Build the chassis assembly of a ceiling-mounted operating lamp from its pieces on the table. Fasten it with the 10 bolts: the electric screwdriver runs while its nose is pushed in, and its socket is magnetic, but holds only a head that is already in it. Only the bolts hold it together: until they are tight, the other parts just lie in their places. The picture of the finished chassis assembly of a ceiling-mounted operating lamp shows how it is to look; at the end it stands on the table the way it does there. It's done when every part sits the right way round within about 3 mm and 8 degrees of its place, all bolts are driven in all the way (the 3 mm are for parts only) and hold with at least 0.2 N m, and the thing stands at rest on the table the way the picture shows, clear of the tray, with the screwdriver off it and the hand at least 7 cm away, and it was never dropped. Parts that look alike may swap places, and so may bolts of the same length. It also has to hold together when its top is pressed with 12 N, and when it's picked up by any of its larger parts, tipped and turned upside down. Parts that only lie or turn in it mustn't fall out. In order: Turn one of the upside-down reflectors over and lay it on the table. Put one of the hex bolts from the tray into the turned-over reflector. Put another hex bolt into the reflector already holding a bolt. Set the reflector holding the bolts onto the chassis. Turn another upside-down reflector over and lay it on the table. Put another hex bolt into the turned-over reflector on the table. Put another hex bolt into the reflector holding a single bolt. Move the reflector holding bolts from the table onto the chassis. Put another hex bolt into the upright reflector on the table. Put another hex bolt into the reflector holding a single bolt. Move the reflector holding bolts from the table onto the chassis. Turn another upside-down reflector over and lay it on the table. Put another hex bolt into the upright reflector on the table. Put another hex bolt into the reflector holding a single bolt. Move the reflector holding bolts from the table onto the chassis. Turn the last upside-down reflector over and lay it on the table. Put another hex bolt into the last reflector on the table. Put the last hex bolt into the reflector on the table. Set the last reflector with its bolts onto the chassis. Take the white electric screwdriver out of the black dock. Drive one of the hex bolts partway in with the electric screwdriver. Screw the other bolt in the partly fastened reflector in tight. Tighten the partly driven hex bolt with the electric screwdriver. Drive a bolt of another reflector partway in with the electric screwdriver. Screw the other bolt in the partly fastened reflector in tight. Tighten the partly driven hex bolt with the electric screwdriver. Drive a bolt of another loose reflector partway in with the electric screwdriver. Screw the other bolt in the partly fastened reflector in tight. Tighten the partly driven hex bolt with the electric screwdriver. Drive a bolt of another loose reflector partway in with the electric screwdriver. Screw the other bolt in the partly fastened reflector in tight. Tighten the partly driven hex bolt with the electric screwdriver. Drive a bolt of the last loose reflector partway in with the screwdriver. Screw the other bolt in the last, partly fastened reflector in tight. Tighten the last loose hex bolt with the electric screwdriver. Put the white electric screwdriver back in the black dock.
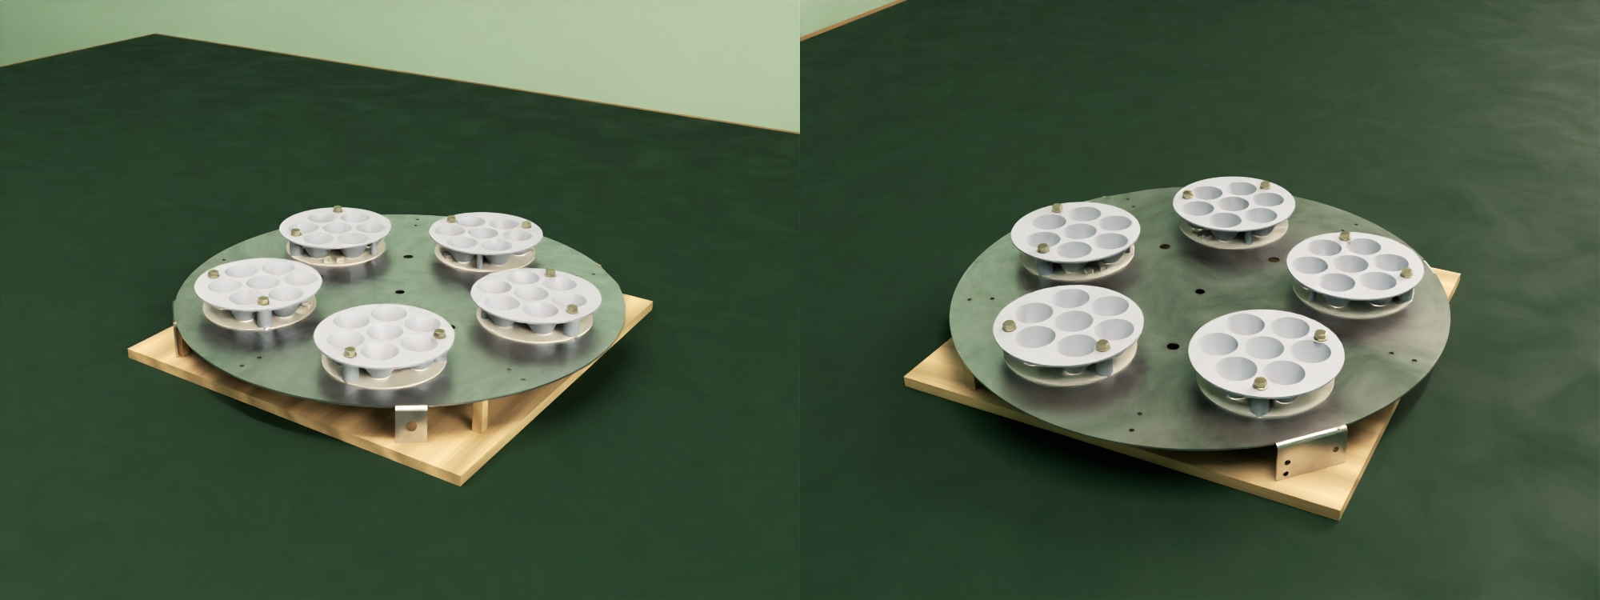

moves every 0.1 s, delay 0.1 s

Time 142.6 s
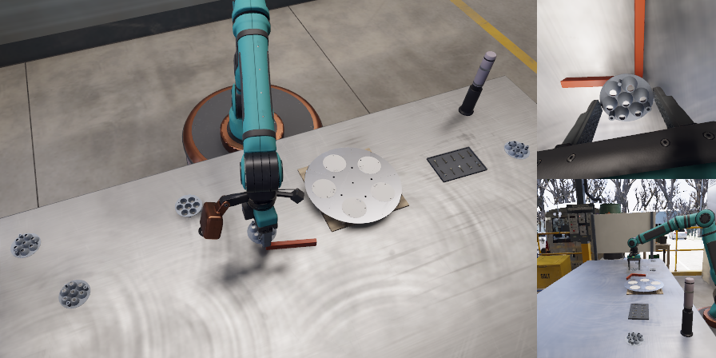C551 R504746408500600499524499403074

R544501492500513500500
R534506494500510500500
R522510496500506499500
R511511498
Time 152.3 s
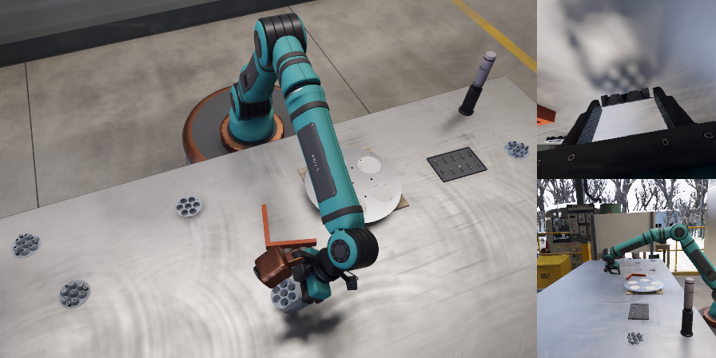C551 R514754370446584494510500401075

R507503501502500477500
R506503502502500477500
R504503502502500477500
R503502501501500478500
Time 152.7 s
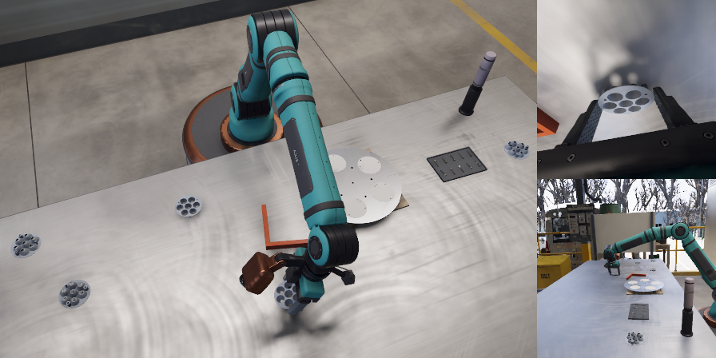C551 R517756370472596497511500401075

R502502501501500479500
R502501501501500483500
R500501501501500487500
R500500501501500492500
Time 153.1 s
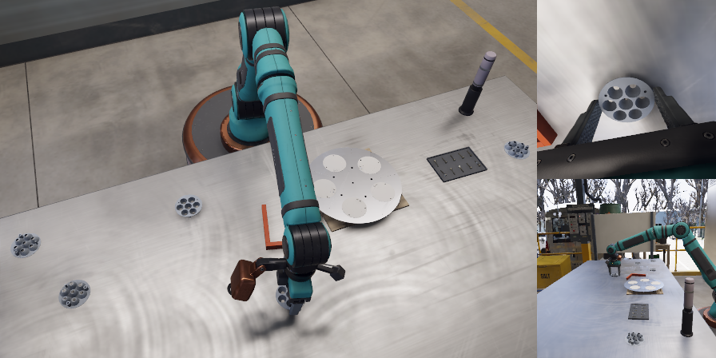C551 R518757370495600498510499401075

hold
hold
hold
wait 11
R499500501500500500514
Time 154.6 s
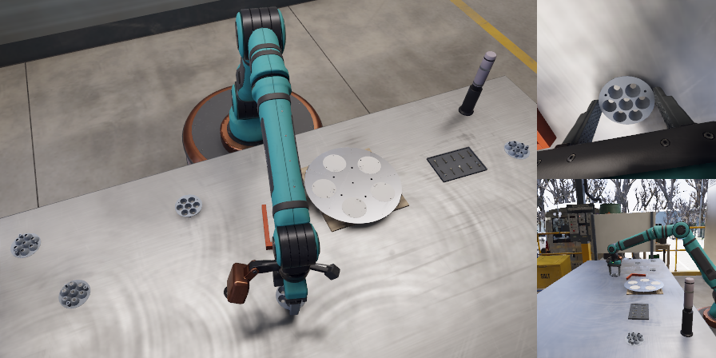C551 R518757370500600499510499401075

R499500501500500500512
hold
hold
hold
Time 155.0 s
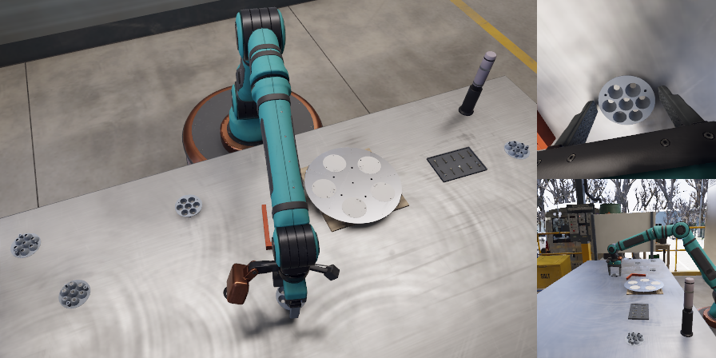C551 R518757370500600499510499401089

hold
hold
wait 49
R500497501
R500491501
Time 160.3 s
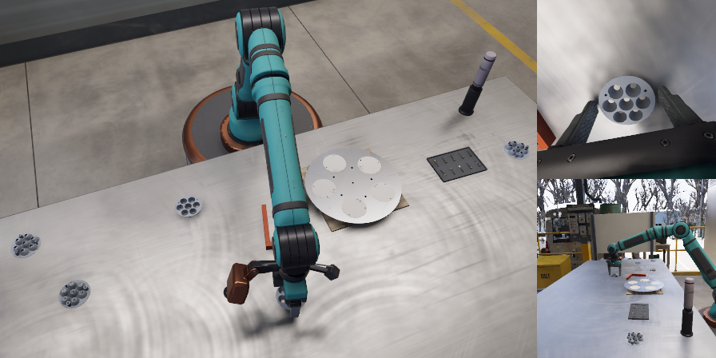C551 R518757370500600499510499401087

R500483502500500500503
R502473504500499500500
R508468508500497499492
R523473520501491497500
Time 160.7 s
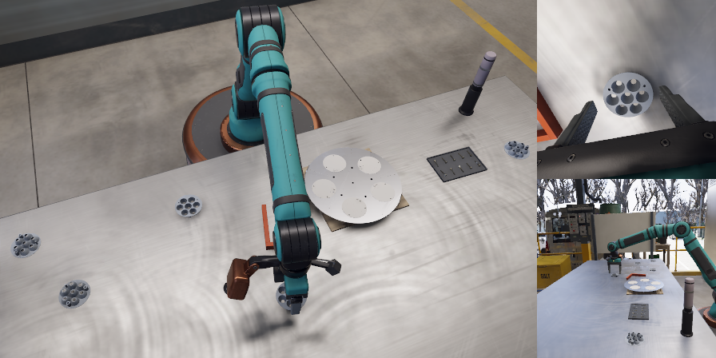C551 R519750371501600499511499401086

R537483532501485496490
R546492540501481495500
R549497543501479494495
R549498544502479494500
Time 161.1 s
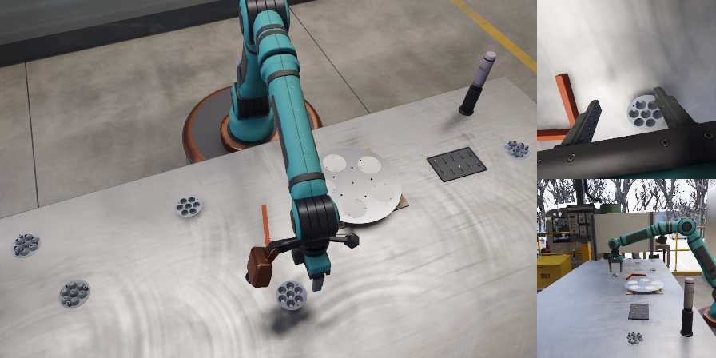C551 R531746382505600501529499404071

R549499545503479494496
R549499545503479494500
R549499545503479494495
R549498546504480495500
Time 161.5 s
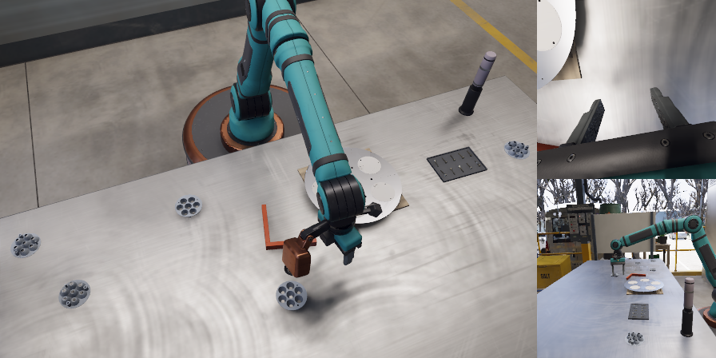C551 R551746399511599507555499417062

R549497546504480495495
R549497545504480495500
R549496544504479495496
R548498544505479496500
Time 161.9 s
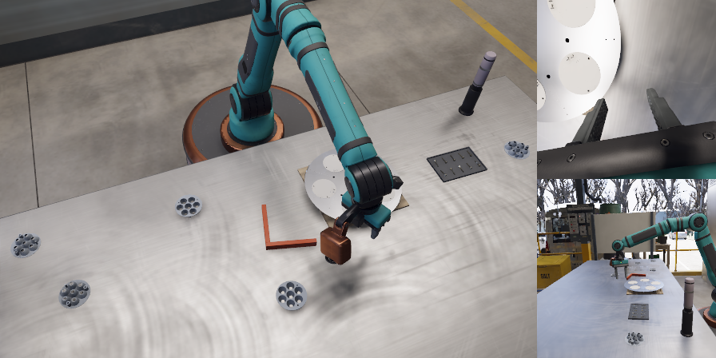C551 R569745415514598514574499433053

R548497545506479496495
R547497545506479496500
R547497545506480496495
R547497545506480497500
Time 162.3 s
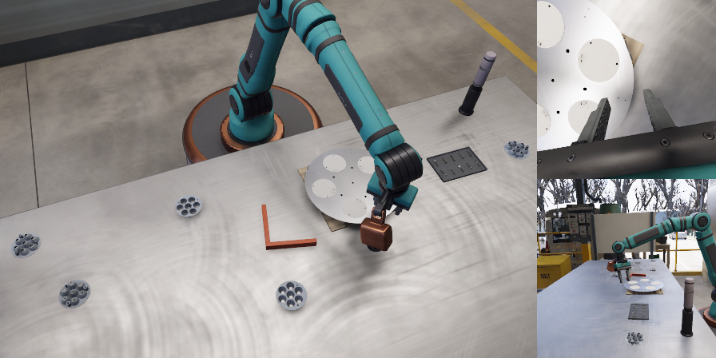C551 R586745431512596524589500455043

R547498546506479497496
R547498545506479497500
R547498545506479498495
R548498545506480498500
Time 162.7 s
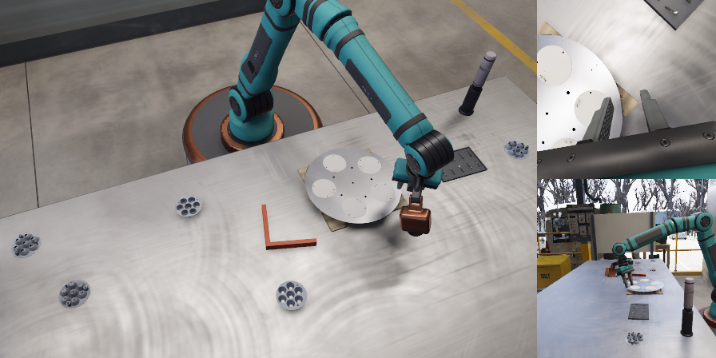C551 R603745447507594533598500479034

R548498545506480499495
R547498545506480499500
R547497545507479500496
R547497545507479500500
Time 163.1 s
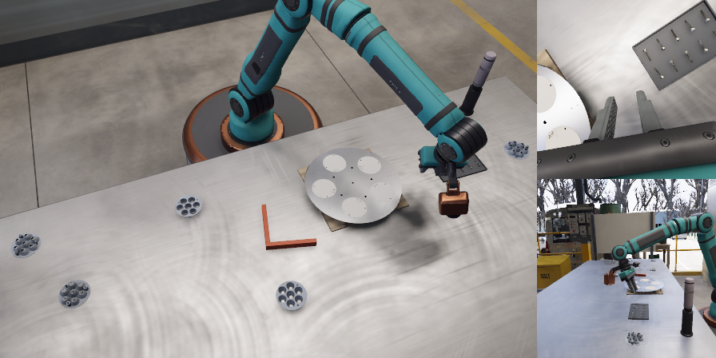C551 R620745463498591541600500505025

R545499542506480500497
R538506537505483500500
R530513529504487500500
R518520518503492501500
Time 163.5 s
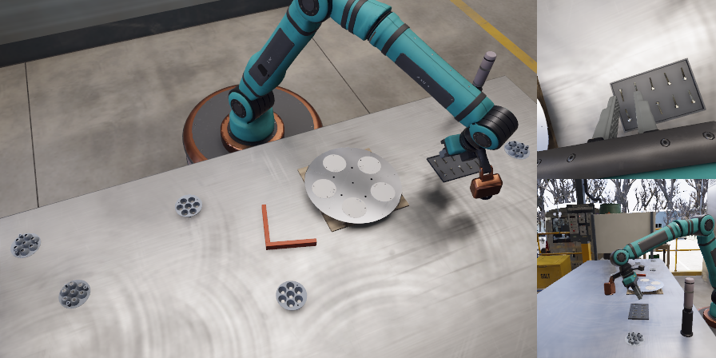C551 R634747476488589545596500527022

R508521509
R501516503
R499509501
hold
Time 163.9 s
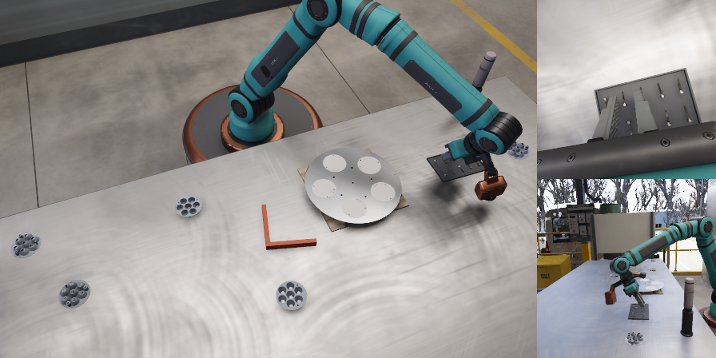C551 R636753479486588546595500530022

R499501500
hold
hold
hold
hold
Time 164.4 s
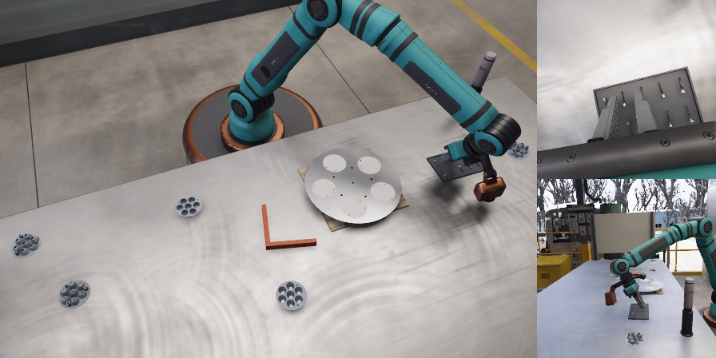C551 R636754478486588546595500530022

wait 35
R499499501500500500490
R497500501
R494503501500499499500
R494504501500498499500
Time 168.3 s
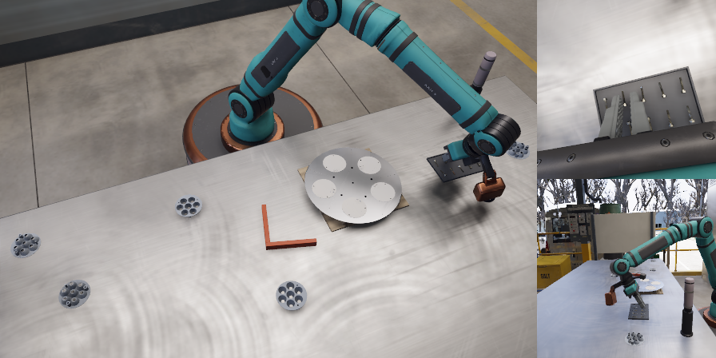C551 R636754478486588546595500530012

R496505501
R498505501
R499504501
R499502501
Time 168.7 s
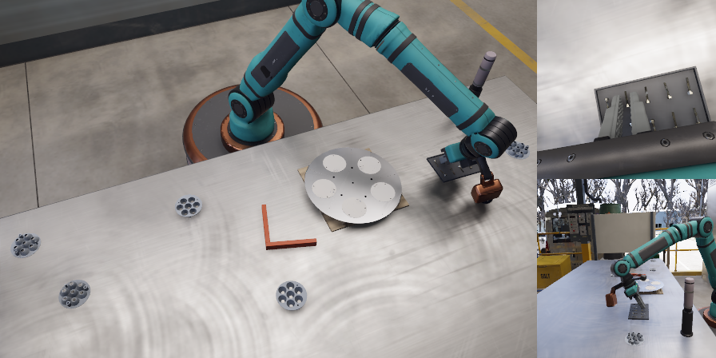C551 R635757478486588546595499532012

hold
R499500501500500500488
hold
hold
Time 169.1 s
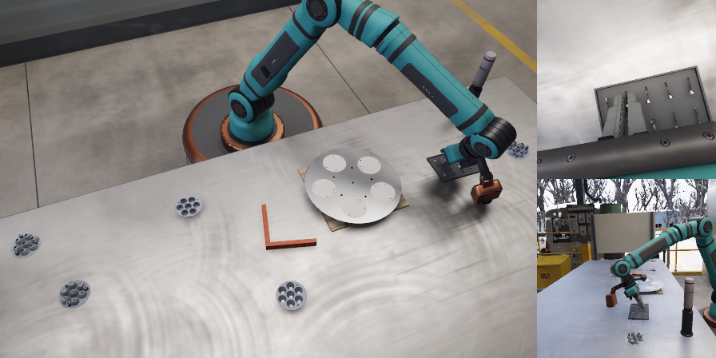C551 R635757478485588546595499532006

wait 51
R499496501
R499488500
R495479496498499500500
R488471490496497499500
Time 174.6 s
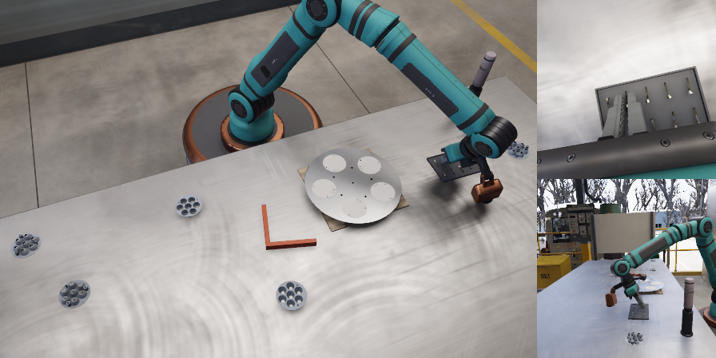C551 R634754478485588545595500532006

R477472479493495498500
R465478467489492496500
R456484458486490495500
R452487454484489494500
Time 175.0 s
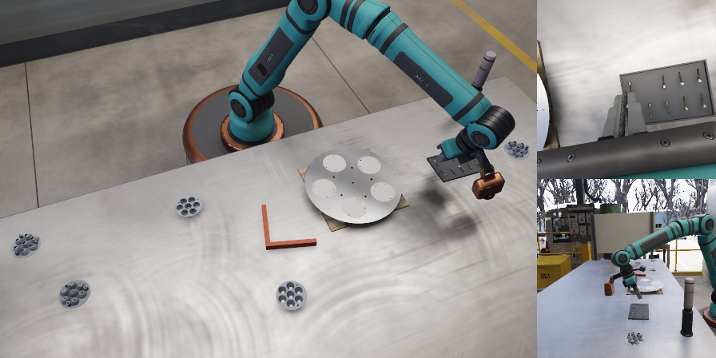C551 R624746467486593534592499540006

R452488454483489494500
R452489453484489493500
R452488453484488493500
R452489453484488493500
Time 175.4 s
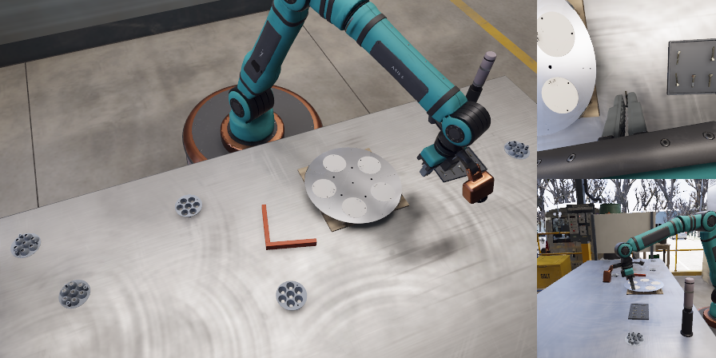C551 R607742450491599514586501552006

R453490454484489492500
R452491454485489491500
R452492453485489490500
R453493453485489490500
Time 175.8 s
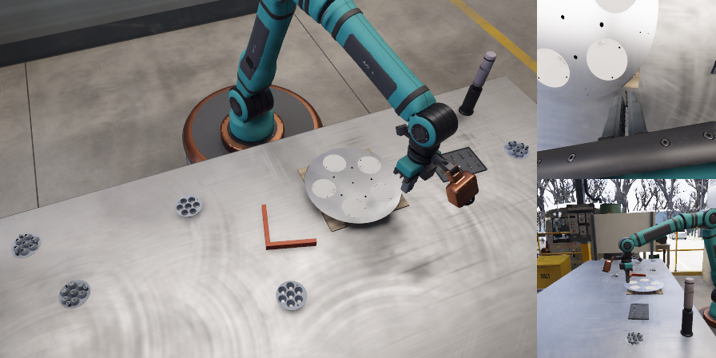C551 R591739433501600495578502563006

R453494454485489490500
R452495454486490490500
R452496454487490489500
R453498454487490488500
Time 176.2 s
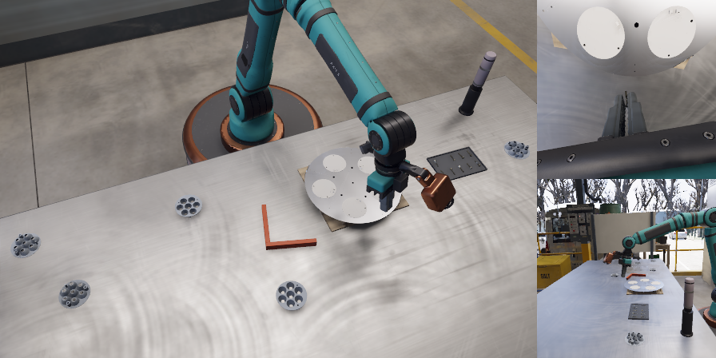C551 R574737417516597480569504572006

R454498454487489488500
R454499455487489487500
R454501455488490487500
R454502455489490487500
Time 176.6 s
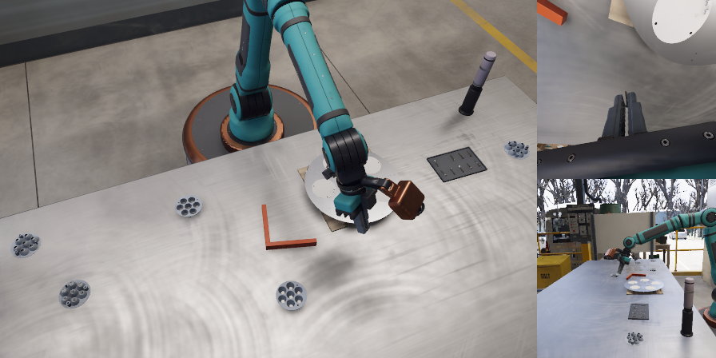C551 R558738400534589469559505580006

R454502456490490487500
R455503456490490486500
R455503457491490485500
R455504457491490485500
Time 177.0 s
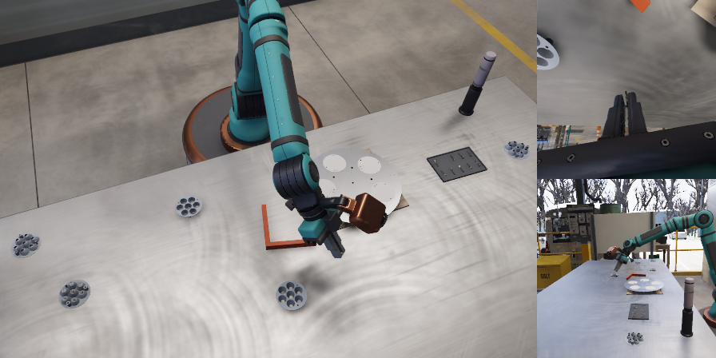C551 R542739384552578465550505586006

R455504457492490485500
R456505458492490485500
R460509462493491486500
R466514469495493488500
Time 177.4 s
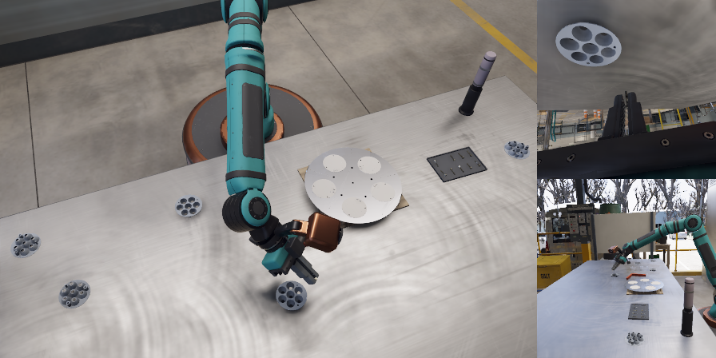C551 R527741369569564466540506592006

R476519480497495492500
R488523491
R496520498499499499500
R500513501
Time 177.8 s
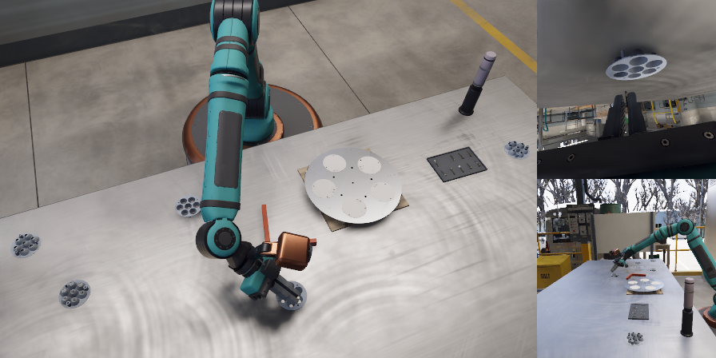C551 R521749363575558468536505593006

R500505501
R500502501
hold
hold
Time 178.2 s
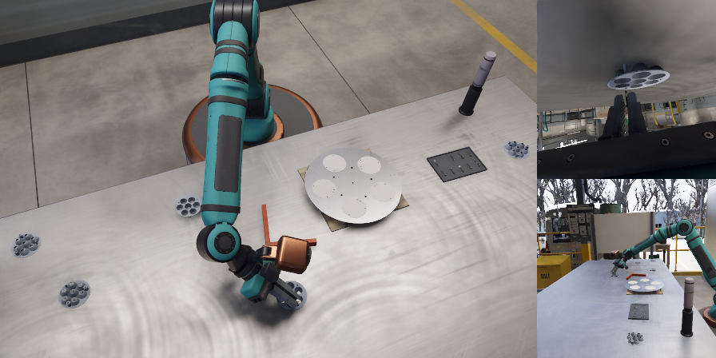C551 R520751363575558467536505593006

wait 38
R501499501
hold
R501500501
R501501501
R501502501
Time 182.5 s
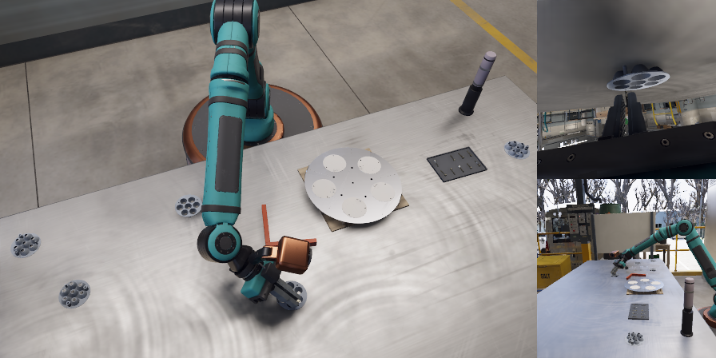C551 R521752363575558467536505593006

R500502500
hold
hold
hold
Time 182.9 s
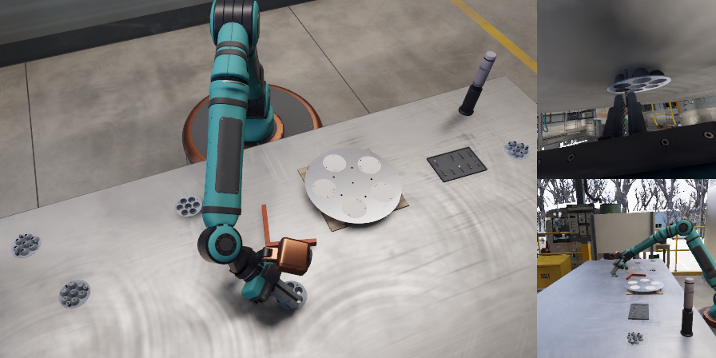C551 R521753363575558468536505593006

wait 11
R500499501500500500514
R500499501500500500508
hold
hold
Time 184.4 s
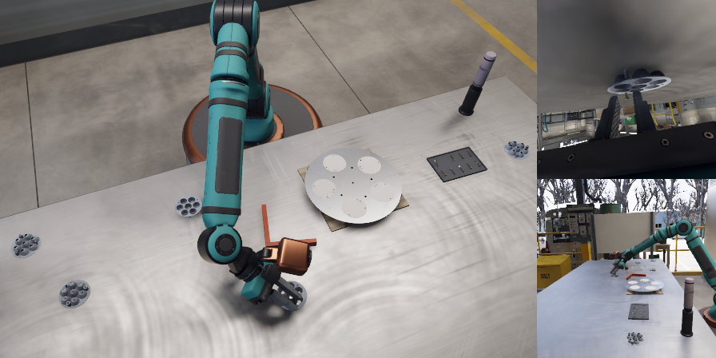C551 R521753363575558468536505593014

hold
hold
hold
hold
R500498501
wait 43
R501494501
R501488501
R504479505500501501500
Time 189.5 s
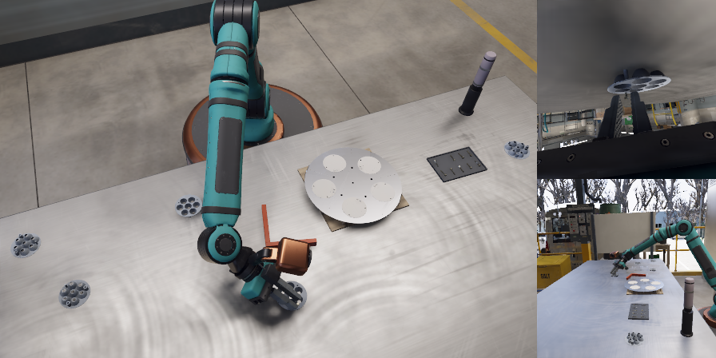C551 R521752363575558468536505593014

R510474510501502503500
R521478520503505507500
R533488530504508511504
R540496537505510513500
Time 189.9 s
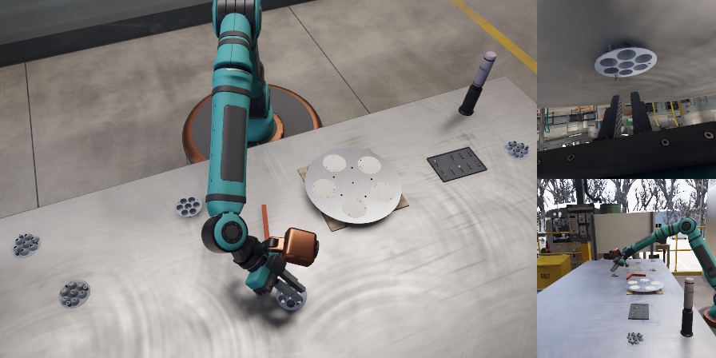C551 R525745367571562466539505592014

R543499541506510514497
R543500542507510514500
R544501543508510514500
R544500543508510513500
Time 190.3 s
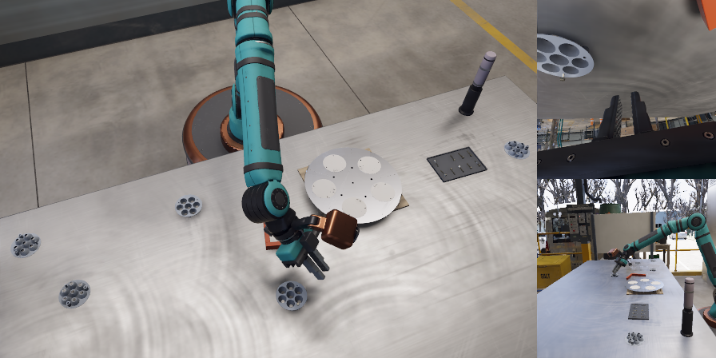C551 R541745382554576464550506587015

R544499543509510513500
R544500544509511513500
R544500544510511513505
R544500544510511512500
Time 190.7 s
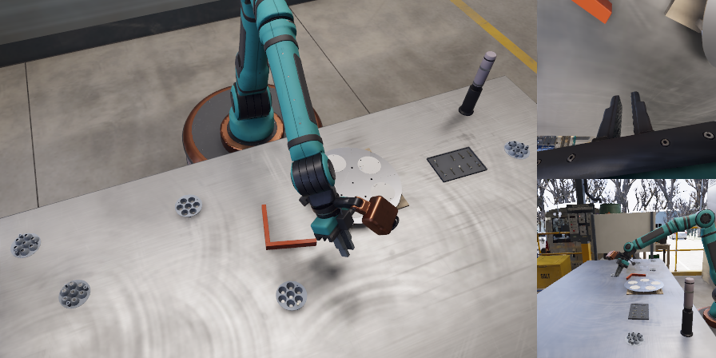C551 R557745397537587467560506580016

R543499543510510511500
R543499543511510511500
R543499544512511511500
R543499545512511510500
